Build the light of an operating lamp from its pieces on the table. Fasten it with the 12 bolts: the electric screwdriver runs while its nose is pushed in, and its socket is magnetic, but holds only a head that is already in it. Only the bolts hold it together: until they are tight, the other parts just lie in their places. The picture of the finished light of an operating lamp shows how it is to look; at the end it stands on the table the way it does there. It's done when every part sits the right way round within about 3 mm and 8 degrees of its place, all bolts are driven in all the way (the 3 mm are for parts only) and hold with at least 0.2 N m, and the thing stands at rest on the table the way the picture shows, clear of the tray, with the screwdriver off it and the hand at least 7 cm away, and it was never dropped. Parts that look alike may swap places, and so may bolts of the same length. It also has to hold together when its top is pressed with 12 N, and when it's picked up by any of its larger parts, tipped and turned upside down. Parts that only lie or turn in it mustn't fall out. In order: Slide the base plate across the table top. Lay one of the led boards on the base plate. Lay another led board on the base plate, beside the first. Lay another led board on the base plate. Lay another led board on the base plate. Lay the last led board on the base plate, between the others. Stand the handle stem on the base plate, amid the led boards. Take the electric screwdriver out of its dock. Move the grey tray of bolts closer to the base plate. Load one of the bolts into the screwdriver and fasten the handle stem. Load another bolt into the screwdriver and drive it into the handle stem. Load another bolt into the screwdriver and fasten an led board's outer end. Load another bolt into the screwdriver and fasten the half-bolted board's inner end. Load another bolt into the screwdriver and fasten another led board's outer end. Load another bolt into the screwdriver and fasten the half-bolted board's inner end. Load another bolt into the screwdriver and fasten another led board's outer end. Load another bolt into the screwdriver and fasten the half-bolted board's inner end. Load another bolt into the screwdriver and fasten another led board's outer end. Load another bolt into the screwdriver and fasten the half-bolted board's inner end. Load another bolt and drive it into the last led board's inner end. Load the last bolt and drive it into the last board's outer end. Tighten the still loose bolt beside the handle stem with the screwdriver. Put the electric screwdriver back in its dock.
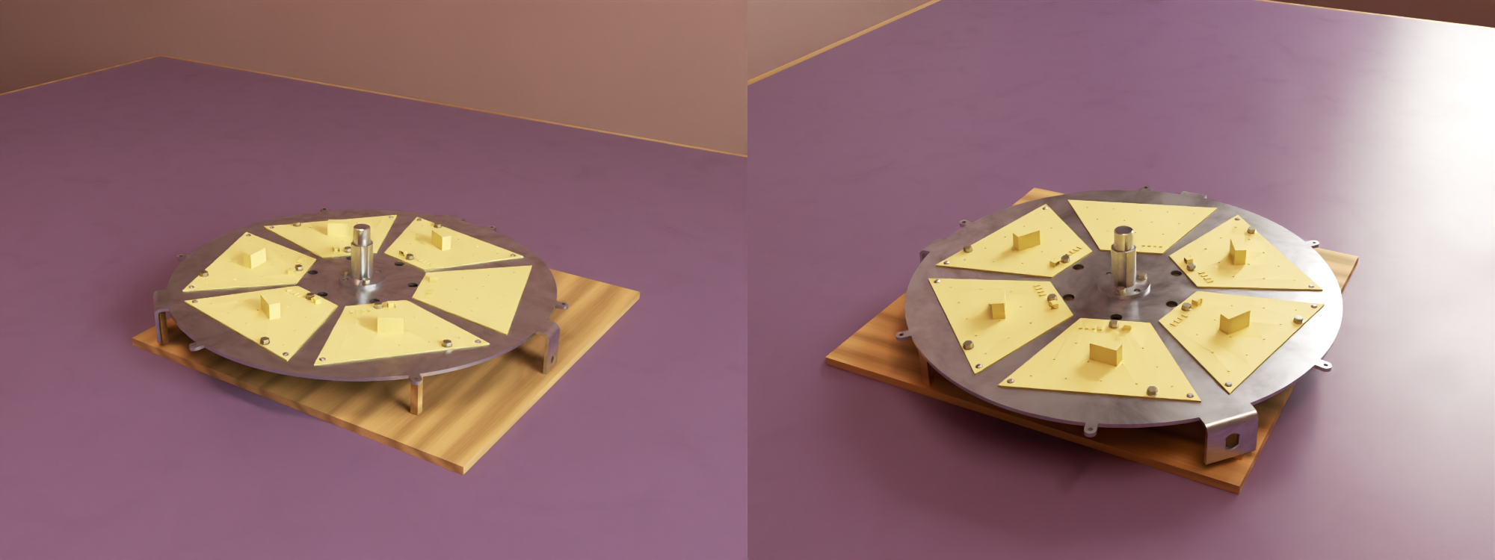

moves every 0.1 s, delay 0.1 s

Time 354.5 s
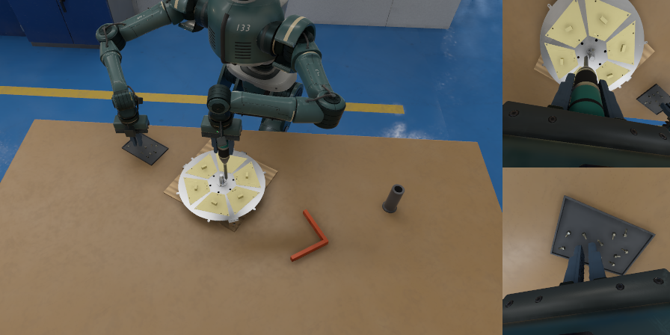C553 R395789492500600500600500500009e372724564 L477744448500600501402499518036e551702449

R501505504500494500500 L499502499
R500505503500494500500 L499502500
R500506502500496500500 L500502500
R500506501 L500502500
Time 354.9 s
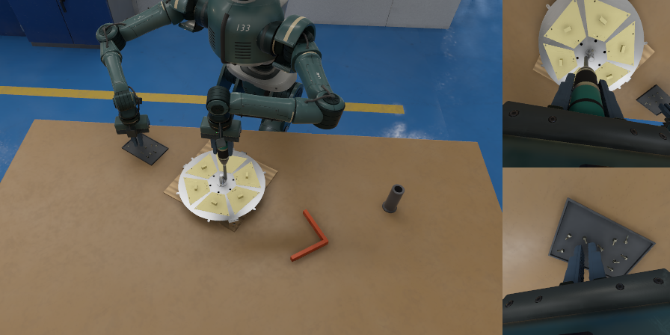C553 R395791493499600500600501508009e372725565 L476745448500600501402499518036e551702449

R500505500 L500502500
R500504499 L500502500
R500503500 L500502500
R500501500 L500502500
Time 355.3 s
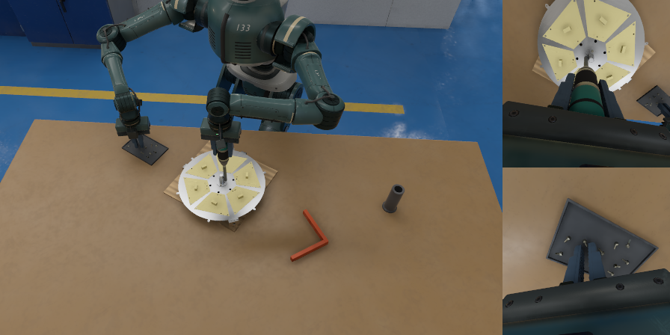C553 R395793493500600500600500509009e372726565 L476747448500600501402499518036e551703449

L500502500
R500500500 L500499500
hold
hold
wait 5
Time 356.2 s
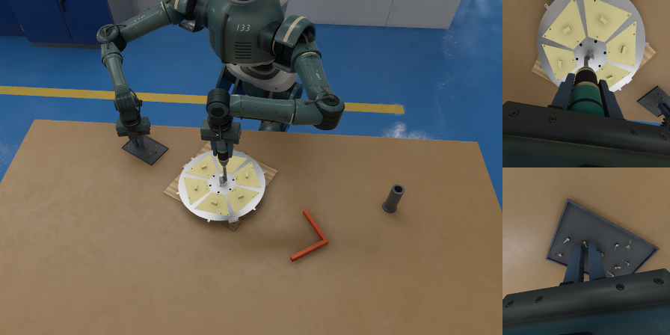C553 R396793493499600500600501509009e372726565 L476747448500600501402499518036e551703449

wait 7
L500500500
R500501500 L500502500
L500503500
R500502500500500500491 L500505500
L500505500
hold
L500504500
